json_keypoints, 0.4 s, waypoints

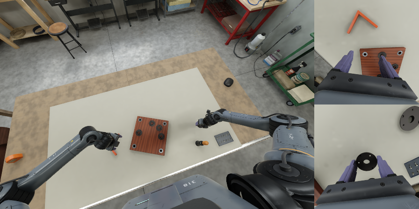R 259 -443 76, 0 1 -100, -41 -91 -1, 60. L 320 250 230, 0 0 -100, 77 -64 0, 76. Base. Camera 213 -17 1023, 35 -11 -93, -30 -95 0
{"right": {"points": [259.0, -443.3, 196.1, 275.6, -406.2, 76.4, 243.1, -479.0, 75.9]}, "left": {"points": [319.7, 249.8, 349.8, 356.4, 219.2, 229.8, 282.9, 280.3, 229.8]}, "base": [0.0, 0.0, 0.000]}

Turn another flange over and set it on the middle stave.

{"right": {"points": [261.2, -437.1, 199.0, 277.0, -398.5, 80.2, 246.1, -467.7, 77.8]}, "left": {"points": [321.7, 250.0, 349.6, 356.9, 214.0, 231.4, 286.5, 272.5, 228.2]}, "base": [0.0, 0.6, 0.000]}
